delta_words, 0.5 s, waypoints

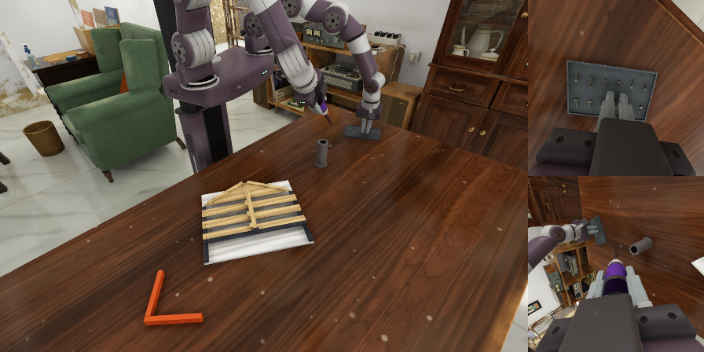R 150 380 813, 41 75 51, -36 65 -67, 35. L 412 637 1087, 7 99 15, 92 0 -39, 9. Base. Camera 1423, -3 63 78, 100 5 0

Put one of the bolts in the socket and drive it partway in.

R up 1 away 1 tipaway 0 close 35 L right 1 down 5 near 2 tipaway 0 open 1 B500500500
